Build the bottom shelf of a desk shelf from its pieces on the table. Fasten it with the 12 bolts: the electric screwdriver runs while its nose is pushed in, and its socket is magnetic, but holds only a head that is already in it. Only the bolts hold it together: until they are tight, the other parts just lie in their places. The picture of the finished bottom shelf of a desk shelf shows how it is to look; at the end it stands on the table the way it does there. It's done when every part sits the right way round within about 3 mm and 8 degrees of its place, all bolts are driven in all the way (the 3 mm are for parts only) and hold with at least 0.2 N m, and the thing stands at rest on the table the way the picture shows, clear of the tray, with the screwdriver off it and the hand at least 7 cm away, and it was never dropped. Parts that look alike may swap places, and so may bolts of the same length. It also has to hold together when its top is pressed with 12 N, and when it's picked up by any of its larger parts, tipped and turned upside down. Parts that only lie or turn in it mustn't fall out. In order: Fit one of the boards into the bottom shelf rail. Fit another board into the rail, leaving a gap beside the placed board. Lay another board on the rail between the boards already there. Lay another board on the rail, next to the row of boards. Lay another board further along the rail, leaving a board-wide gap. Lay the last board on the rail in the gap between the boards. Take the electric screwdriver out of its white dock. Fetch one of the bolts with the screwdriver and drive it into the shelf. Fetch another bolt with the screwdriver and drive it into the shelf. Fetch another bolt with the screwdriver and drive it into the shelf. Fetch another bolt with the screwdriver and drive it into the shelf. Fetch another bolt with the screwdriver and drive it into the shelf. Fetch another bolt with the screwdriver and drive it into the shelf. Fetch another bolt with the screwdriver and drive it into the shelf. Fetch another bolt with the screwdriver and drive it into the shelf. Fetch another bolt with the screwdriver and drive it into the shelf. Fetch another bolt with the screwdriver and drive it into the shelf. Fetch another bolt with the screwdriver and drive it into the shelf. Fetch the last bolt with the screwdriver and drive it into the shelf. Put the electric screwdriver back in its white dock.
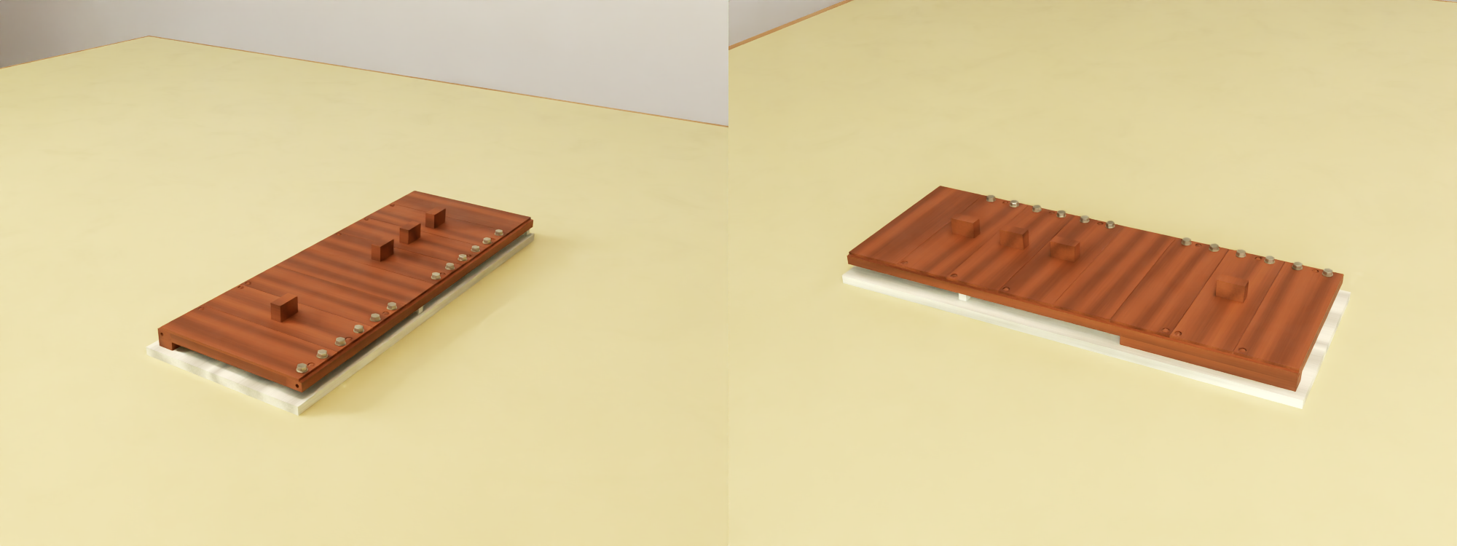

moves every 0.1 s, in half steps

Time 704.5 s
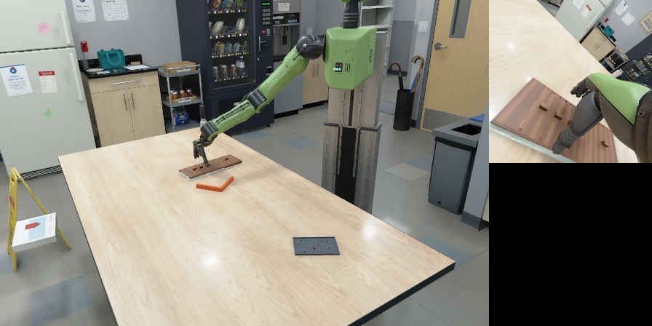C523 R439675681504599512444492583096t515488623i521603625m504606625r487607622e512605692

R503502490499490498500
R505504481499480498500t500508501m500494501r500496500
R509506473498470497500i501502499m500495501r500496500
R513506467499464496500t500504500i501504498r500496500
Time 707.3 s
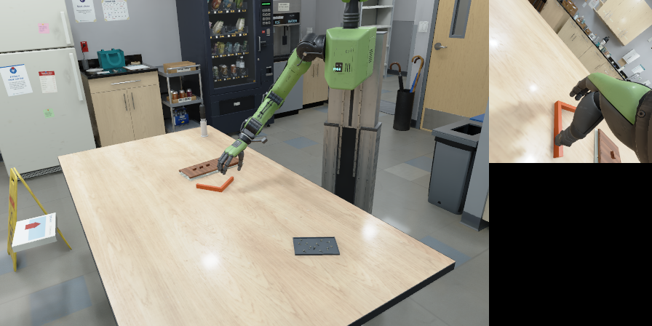C523 R479669635474597496434480427083t515498624i521596626m504596625r488597622e534611721

R556480471494464512500
R558476473493466513500
R558474477493466513500
R560472479491466515500
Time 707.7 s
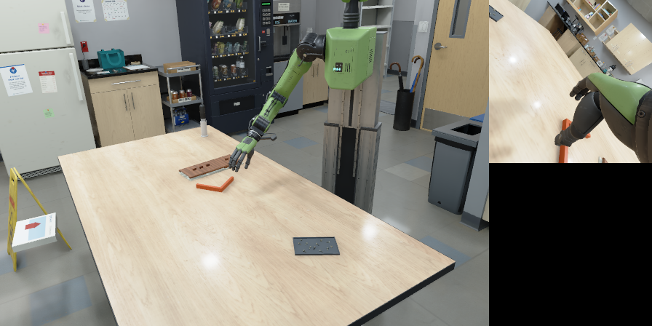C523 R491663629467593484457471415083t515498624i521596626m504596625r488597622e539611726

R561470481489468516500
R562464479489468516500
R564462481488470517500
R566460484486470518500
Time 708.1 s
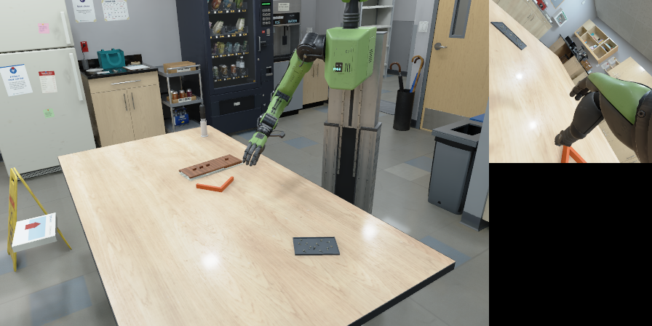C523 R504656624461587469482459410083t515498624i521596626m504596625r488597622e545611730

R566456487485472519500
R560456489485476519500
R548460493485480517500
R533470497489486511500
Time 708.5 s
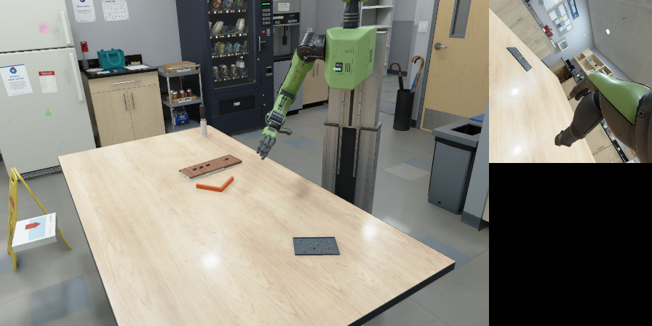C523 R515647621457577453503449414083t515498624i521596626m504596625r488597622e551610734

R516486498
R504496499
R500500500500500500500
hold
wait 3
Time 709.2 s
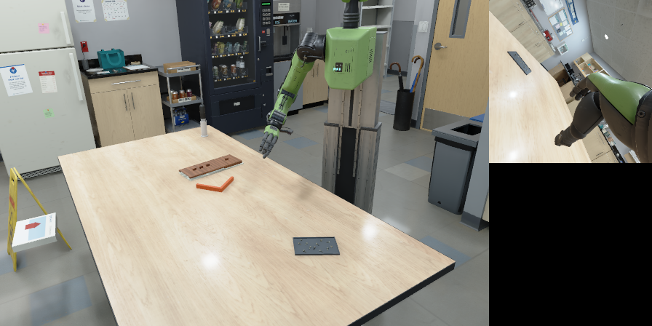C523 R516646621456576452505448415083t515498624i521596626m504596625r488597622e552609735

B500500503
R502498499 B500500510
R503494498498500501500 B500500520
R506492495497498502500 B500500530
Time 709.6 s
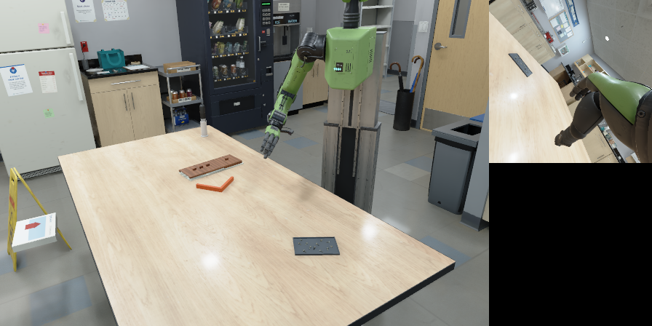C523 R518645618458576450507448415083t515498624i521596626m504596625r488597622e551609733

R509490495495498504500 B500500539
R509490498497498502500 B500500547
R507490499497498502500 B500500555
R506490501497496502500 B500500562
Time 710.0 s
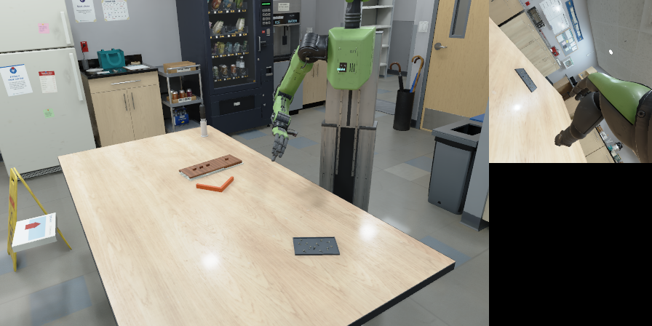C523 R528643605464573442521446418083t515498624i521596626m504596625r488597622e545609725

R506488501496496501500 B500500569
R506490501 B500500574
R506492501497498500500 B500500578
R504492502 B500500581
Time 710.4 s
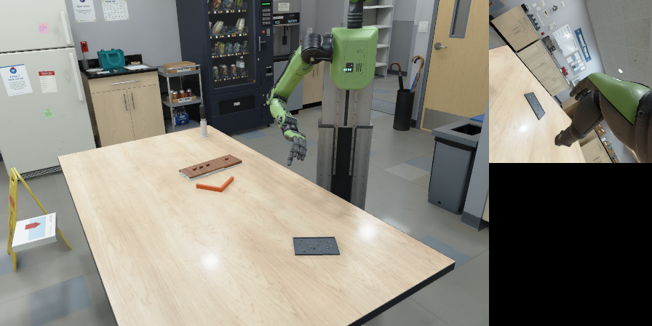C523 R546641589479572434539444427083t515498624i521596626m504596625r488597622e536608709

R501494502498498501500 B500500583
R501496502500498500500 B500500584
R501498502500498500500 B500500584
B500500583
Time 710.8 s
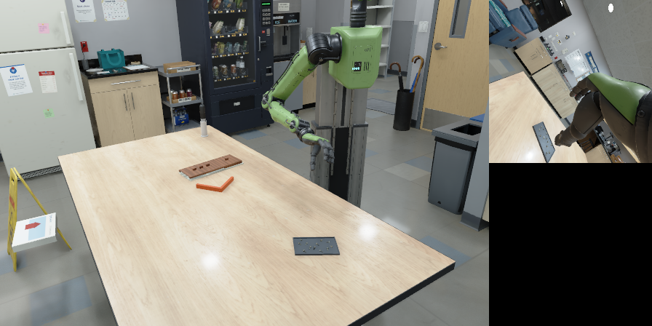C523 R570640575496572430556444439083t515498624i521596626m504596625r488597622e530607689

B500500581
R502502499 B500500577
R500504497 B500500573
R499504496501502502500 B500500567
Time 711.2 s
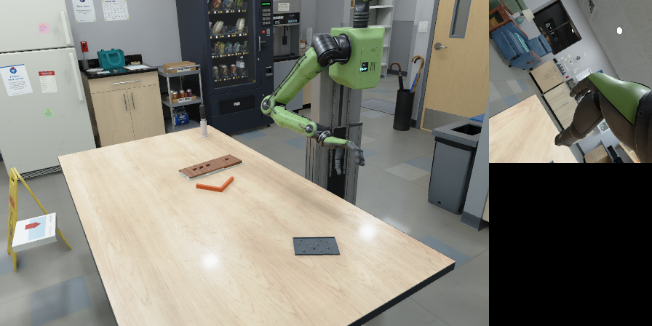C523 R594640567512571431569444454083t515498624i521596626m504596625r488597622e529607669

R498506497503504500500 B500500561
R499508498503504500500 B500500553
R498510497 B500500545
R498510497501504502500 B500500536
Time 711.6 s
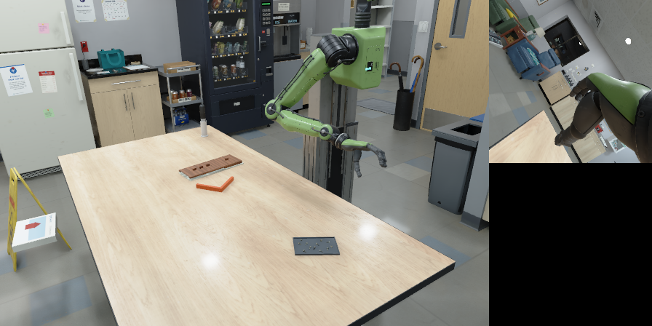C523 R612642564521573434575445463083t515498624i521596626m504596625r488597622e533609655

R495510496504504502500 B500500528
R495510496 B500500518
R494510495504502502500 B500500509
R494510495504502502500 B497500502
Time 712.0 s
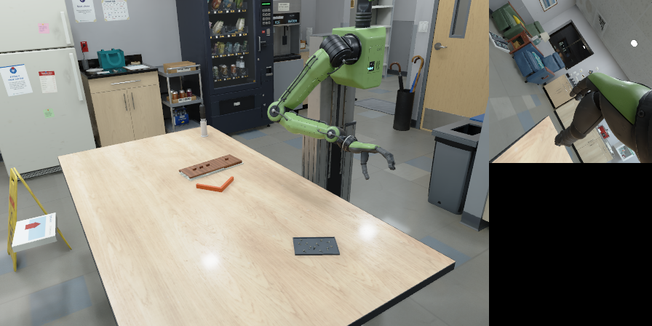C523 R618644563522574437577447464083t515498624i521596626m504596625r488597622e535609650

R494508495504502502500 B490500499
R496504498 B480500499
R497500502 B471500499
R496498505 B463500499
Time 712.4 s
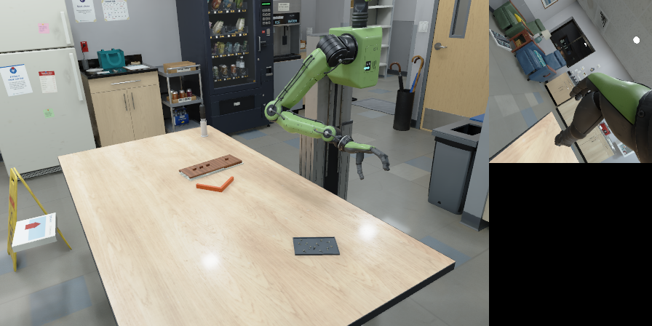C523 R613646568521576438577448463083t515498624i521596626m504596625r488597622e531609655

B455500499
B448500500
B443500500
B438500500
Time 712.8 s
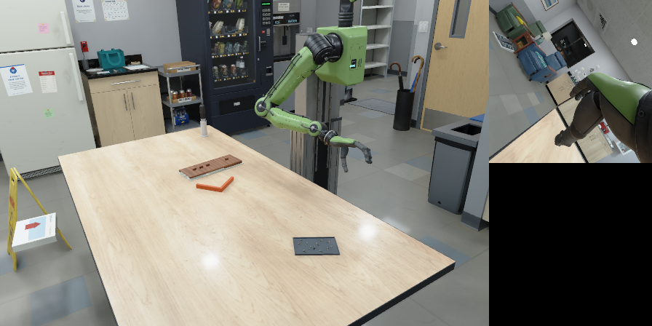C523 R602646586521576438577448463083t515498624i521596626m504596625r488597622e520609673

B433500500
B430500500
B428500500
B427500500
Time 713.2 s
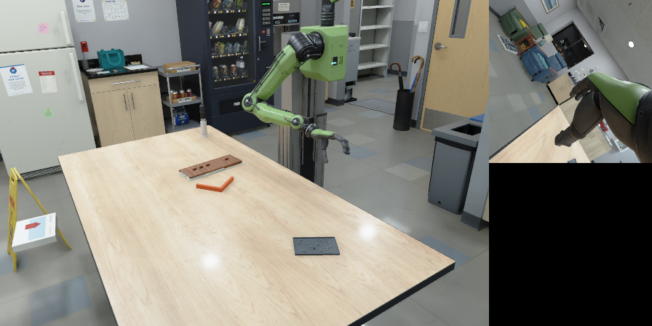C523 R587646611521576438577448463083t515498624i521596626m504596625r488597622e505609698

B428500500
B429500499
B433500499
B437500500
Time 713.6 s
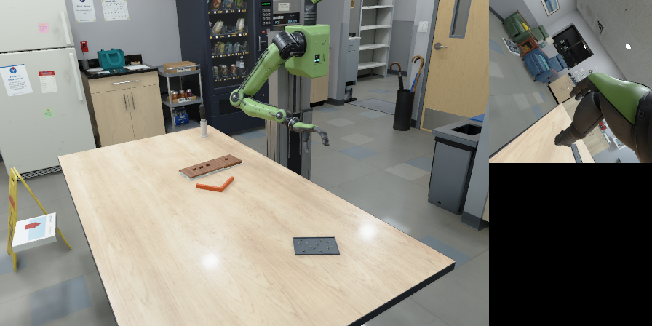C523 R571645637521576438577448463083t515498624i521596626m504596625r488597622e489609724

B441500500
B447500500
B454500500
B462500500
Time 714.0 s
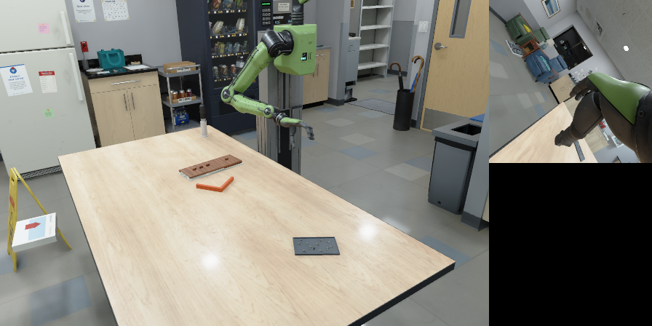C523 R559645657521576438577448463083t515498624i521596626m504596625r488597622e478609743

B470500500
B478500500
B488500500
B496500499
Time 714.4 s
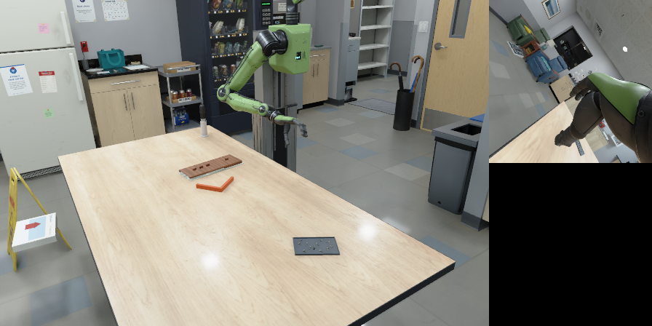C523 R554645665521576438577448463083t515498624i521596626m504596625r488597622e473609752

R502502496501502502500 B500500495
R499504496 B500500489
R496504498503502500500 B500500482
R492506499503502500500 B500500476
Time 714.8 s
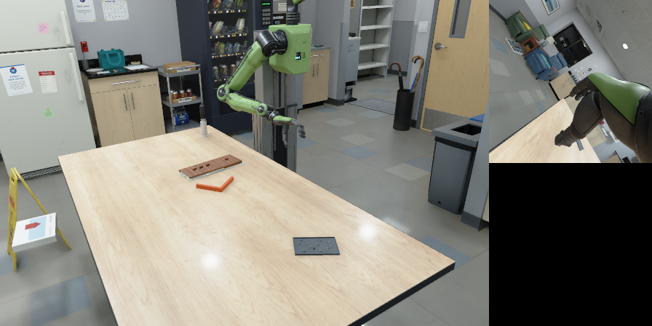C523 R551646664518577438576449459083t515498624i521596626m504596625r488597622e472609754

R492506499503502500500 B500500470
R494506495504502502500 B500500464
R492506496 B500500458
R492506496504502502500 B500500452
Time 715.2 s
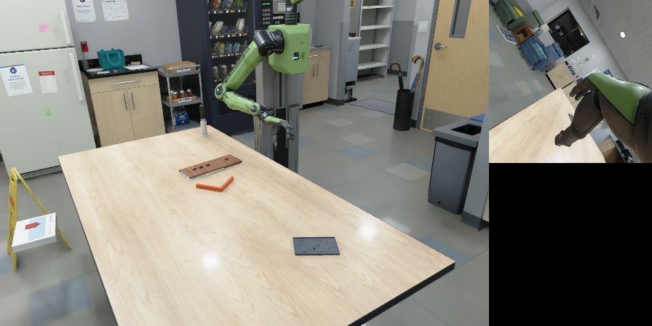C523 R538647665511578439571451450083t515498624i521596626m504596625r488597622e468608761

R492506499 B500500447
R492504499503502500500 B500500442
R492504499504502502500 B500500438
R492504499504502502500 B500500433
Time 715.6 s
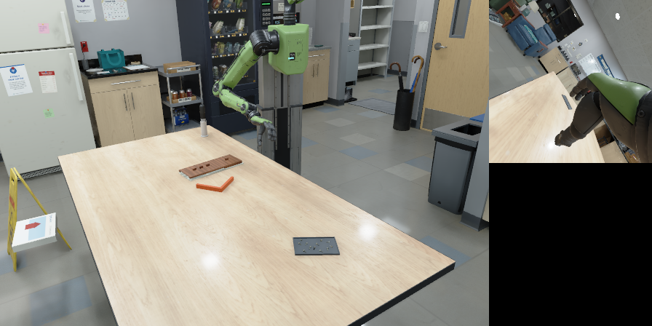C523 R517649669499580440561453436083t515498624i521596626m504596625r488597622e465607774

R493504498503502500500 B500500429
R492504499503502500500 B500500425
R493502501503502500500 B500500422
R494502499503502500500 B500500419
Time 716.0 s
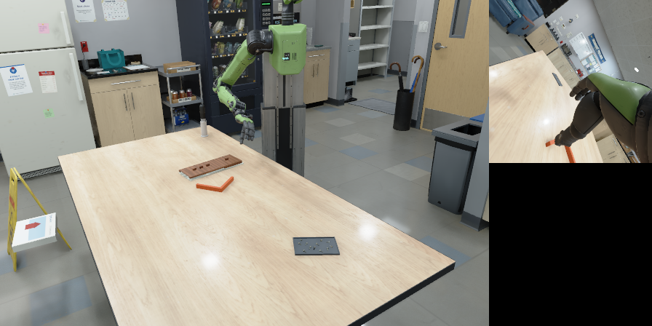C523 R495649678488582443548455425083t515498624i521596626m504596625r488597622e464606793

R496502501 B500500417
R496502501502502499500 B500500415
R496502501 B500500413
R496502501503502500500 B500500411
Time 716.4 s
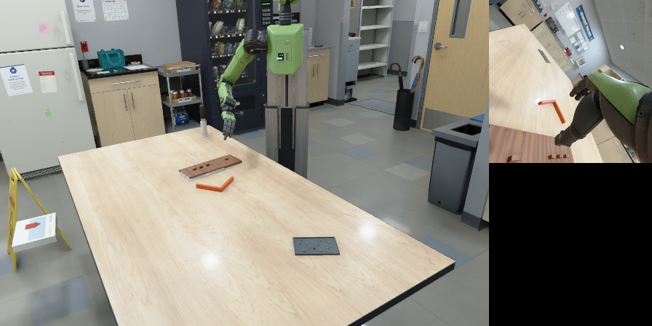C523 R469650699473583451524456413083t515498624i521596626m504596625r488597622e469606815

B500500411
B500500411
R500500500 B500500412
B500500413
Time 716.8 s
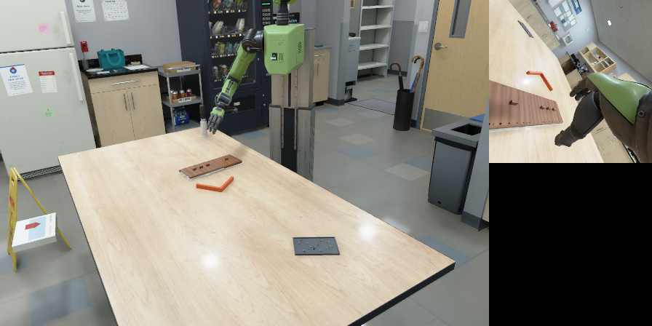C523 R451650724461583460500457410083t515498624i521596626m504596625r488597622e481605836

R502500499 B500500415
R503498498498500501500 B500500416
B500500418
R503498498498498501500 B500500421
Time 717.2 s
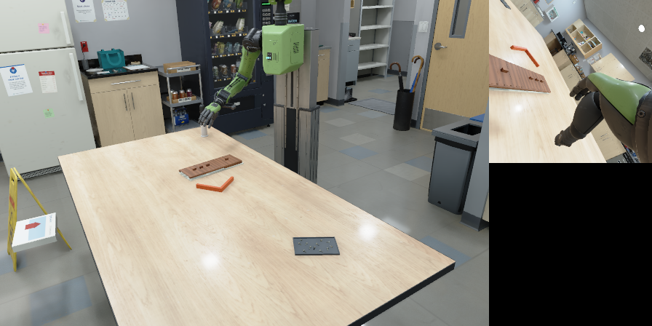C523 R440650751452583470479456413083t515498624i521596626m504596625r488597622e497606852

R503498498 B500500424
R504498495498500501500 B500500428
R505498494498500504500 B500500432
R504496492498498504500 B500500437
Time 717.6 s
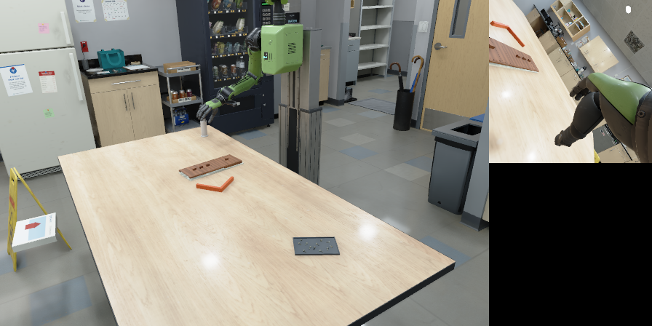C523 R437650775446582480462455419083t515498624i521596626m504596625r488597622e515606862

R505496494498498504500 B500500441
R504496492 B500500446
R504496492498498504500 B500500452
R504494492498498504500 B500500458
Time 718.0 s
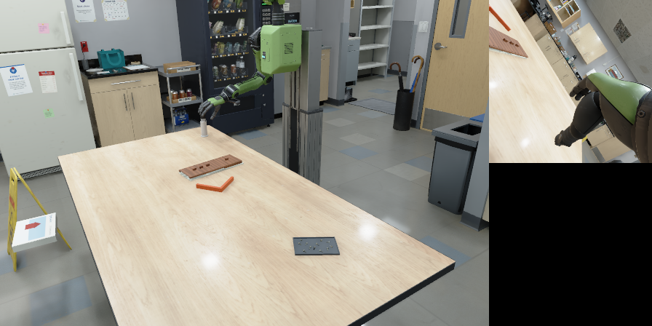C523 R439649792442580487452453426083t515498624i521596626m504596625r488597622e530607866

R504496492498498504500 B500500463
R503494490 B500500469
R504494492500500503500 B500500475
R503494490499498506500 B500500482
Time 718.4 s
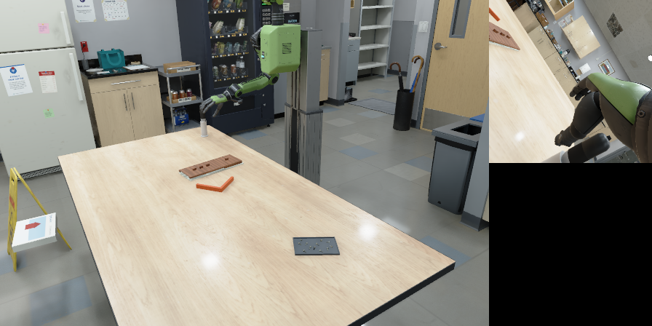C523 R441647801439579492447451431083t515498624i521596626m504596625r488597622e540608867

R503494490 B500500488
R504494492498498504500
R504494492500498503500
R502494493500500503500
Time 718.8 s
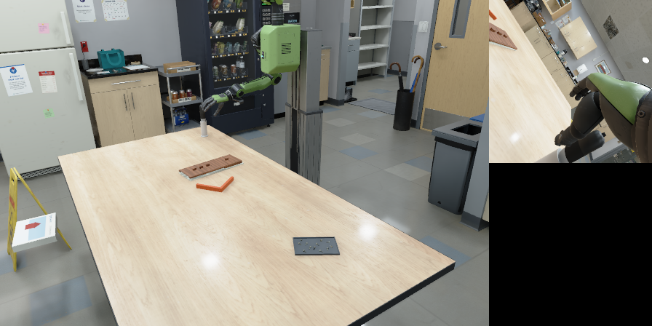C523 R442646802436577492448449432083t515498624i521596626m504596625r488597622e543609866

R499496496500500503500
R499498498
hold
hold
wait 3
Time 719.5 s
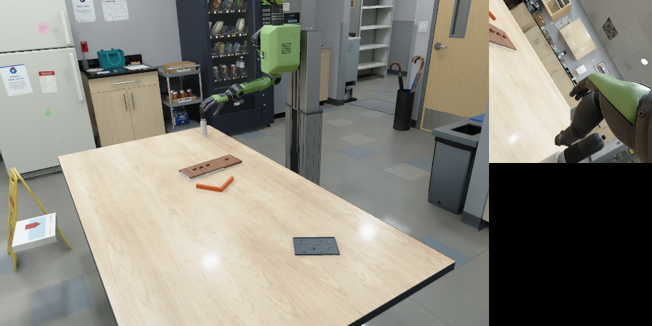C523 R442646801435576491449448432083t515498624i521596626m504596625r488597622e543609865

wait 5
R500500500501500502500
R500504503506496505500
R501510507511492511500
R501516512518488516500
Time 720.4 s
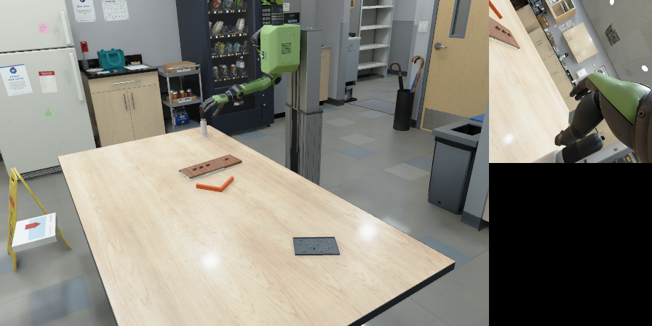C523 R442647802431572493454450427083t515498624i521596626m504596625r488597622e544609865

R502520516520486520500
R504520518523486523500
R504518518524486522500
R502518519524486524500
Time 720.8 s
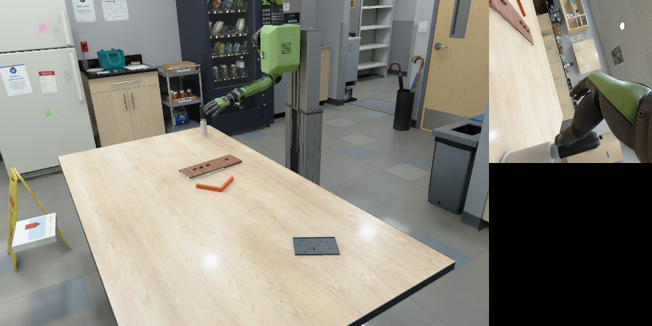C523 R442650806421561497470457415083t515498624i521596626m504596625r488597622e544608867

R502516519524486524500
R503516520524488524500
R503516520523488523500
R503516523523488523500
